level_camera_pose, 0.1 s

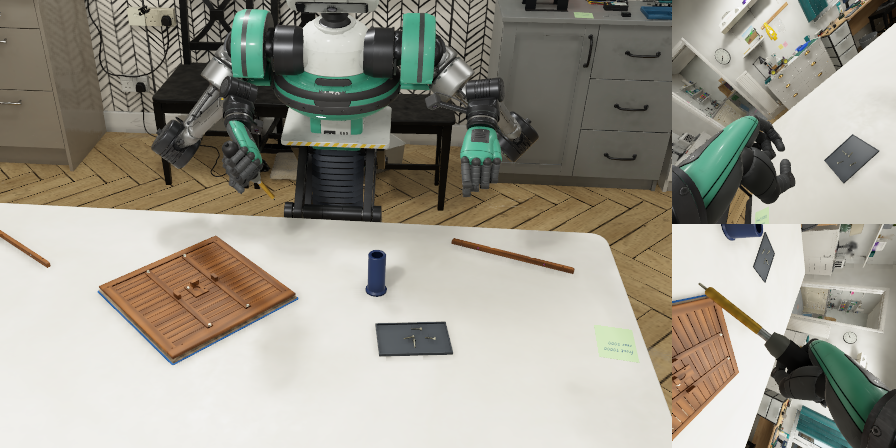R -227 767 1354, -54 61 -58, 78 11 -61, 0, tips 35 65 102, 20 38 69, 6 35 70, -9 30 65, -21 29 63. L 253 744 1278, -5 96 -27, 18 27 94, 4, tips 17 -33 107, 18 -61 108, 6 -43 74, -10 -40 66, -21 -39 59. Base. Camera 1027, 0 53 85, 100 0 0
R443692588446561442578511439000t500500500i500500500m500500500r500500500l500500500 L563686570495596473518527594004t500500500i500500500m500500500r500500500l500500500 B500500500

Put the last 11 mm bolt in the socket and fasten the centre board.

R434694589447553433581509443000t499504497i501506487m500507487r498511489l500512484 Lr500500499
